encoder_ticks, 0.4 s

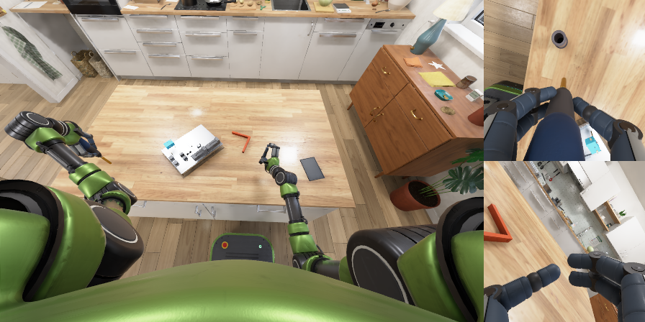R joints -6 -9 97 33 -38 -4, 619 -122 149, 99 12 3, 4 -49 87, 8, tips 0 -13 130, 12 12 130, -12 12 131. L joints 54 37 83 25 -89 143, 483 701 263, -3 1 -100, 98 19 -3, 19, tips 0 16 144, 12 -18 146, -12 -21 147. Torso joints 647. Base. Camera 100 5 876, 50 2 -87, 4 -100 0
1976,1946,3154,2418,1621,2008,8,0,-13,130,12,12,130,-12,12,131,2661,2470,2987,2327,1034,3676,19,0,16,144,12,-18,146,-12,-21,147,647,0,0,2048

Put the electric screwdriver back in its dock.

1976,1946,3153,2420,1621,2007,8,0,-13,129,12,12,130,-12,12,131,2724,2521,2861,2254,1151,3760,4,0,-12,130,12,5,136,-12,7,135,648,0,0,2048
